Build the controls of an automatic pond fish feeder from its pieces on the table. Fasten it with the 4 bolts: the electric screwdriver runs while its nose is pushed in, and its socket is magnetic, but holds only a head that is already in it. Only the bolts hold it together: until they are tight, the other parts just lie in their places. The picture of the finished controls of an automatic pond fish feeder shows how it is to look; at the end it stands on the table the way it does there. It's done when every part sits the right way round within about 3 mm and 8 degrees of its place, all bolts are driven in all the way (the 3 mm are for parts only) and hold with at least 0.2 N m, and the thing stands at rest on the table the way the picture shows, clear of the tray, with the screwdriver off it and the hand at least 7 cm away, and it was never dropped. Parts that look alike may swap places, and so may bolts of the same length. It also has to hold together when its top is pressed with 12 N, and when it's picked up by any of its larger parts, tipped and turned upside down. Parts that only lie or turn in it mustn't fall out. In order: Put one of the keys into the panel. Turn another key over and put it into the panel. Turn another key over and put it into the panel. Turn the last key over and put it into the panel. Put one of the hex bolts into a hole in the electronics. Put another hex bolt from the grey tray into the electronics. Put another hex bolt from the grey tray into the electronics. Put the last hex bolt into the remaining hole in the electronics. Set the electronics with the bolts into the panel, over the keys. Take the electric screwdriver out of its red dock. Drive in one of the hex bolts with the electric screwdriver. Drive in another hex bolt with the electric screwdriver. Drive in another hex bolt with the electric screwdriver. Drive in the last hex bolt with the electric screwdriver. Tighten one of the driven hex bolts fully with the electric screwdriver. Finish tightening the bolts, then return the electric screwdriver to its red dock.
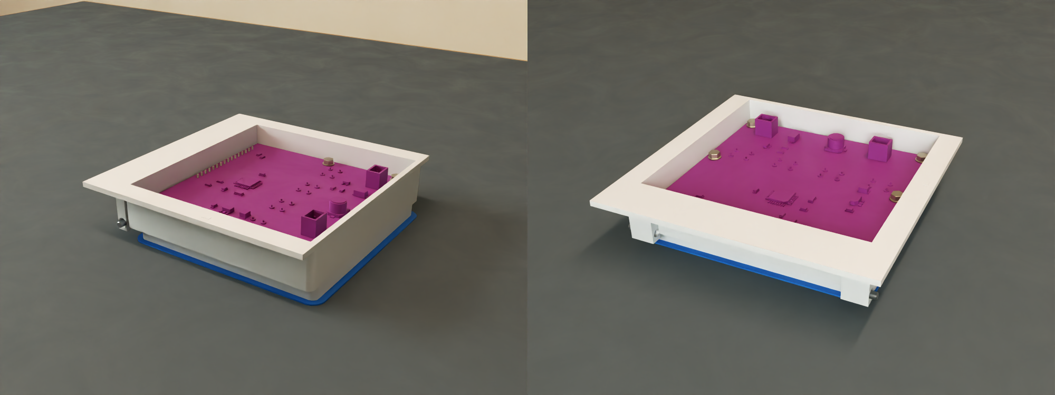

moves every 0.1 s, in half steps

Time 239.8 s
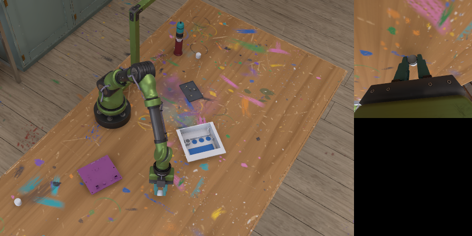C554 R508903449498597476600500492024e486800518

R542502535471554505500
R542506537472554509500
R544508535471554513500
R547506531471554515500
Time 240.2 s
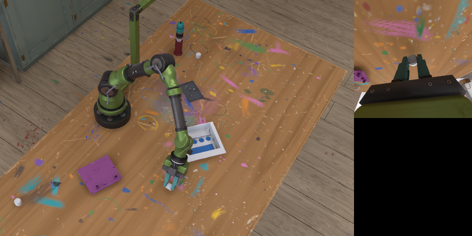C554 R517904457478589460588501453024e504806536

R547504531473554515500
R545506533476554518500
R542510535478552520500
R533516529484542519500
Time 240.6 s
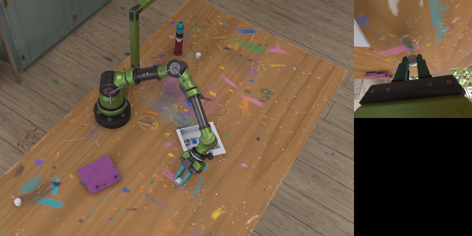C554 R527905464450576459564500423024e520826548

R524522521489532516500
R512524510494520509500
R504522503497508504515
R500514500500502500511
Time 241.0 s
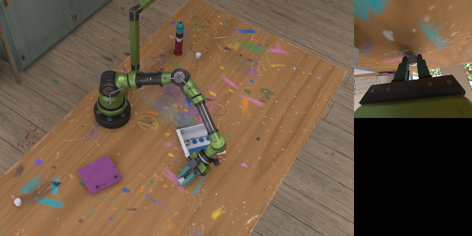C554 R529910466441571462554500416025e524838547

hold
hold
hold
hold
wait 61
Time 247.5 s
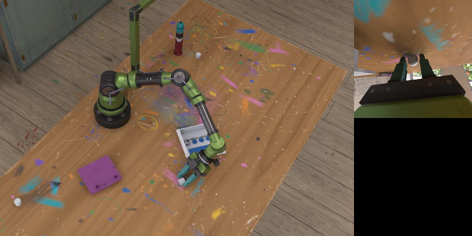C554 R529910466441571462554500416036e524838546

R500500500503500494500
R500498500509500485500
R500498500517500473500
R502500500524500460500
